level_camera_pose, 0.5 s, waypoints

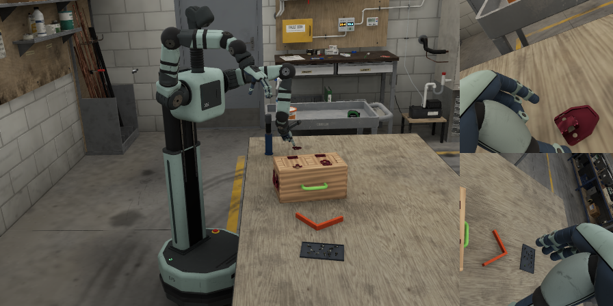R 101 419 1818, 0 100 0, 77 0 -64, 81, tips 13 -10 103, 18 89 104, 3 89 105, -11 90 102. L 305 852 2450, 43 90 10, 23 0 -97, 39, tips 13 -4 105, 13 -76 106, 5 -37 62, -9 -34 55. Base. Camera 892, -2 34 94, 100 5 0
R525605704500600500577500436081t500500500i500500500m500500500r500500500 L576713862543590510523500403039t500500500i500500500m500500500r500500500 B500500500

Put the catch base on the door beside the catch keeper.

L576713862543590510523499403061t500515499i500487498m500500499
